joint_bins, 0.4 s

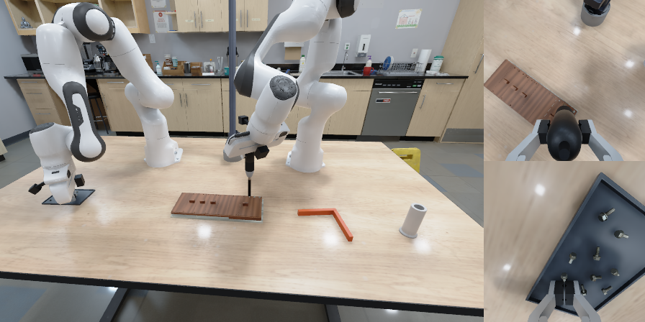R joints -27 22 -2 152 9 6 -160, 401 -571 15, 0 0 -100, -85 -53 0, 2. L joints 41 -6 -11 146 33 59 -138, 362 107 202, -44 -30 -85, -57 82 0, 33. Camera 1050 144 532, -88 -8 -46, -9 100 -1

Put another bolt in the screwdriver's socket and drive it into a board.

128 127 128 128 128 128 128 39 128 128 128 128 128 128 128 4
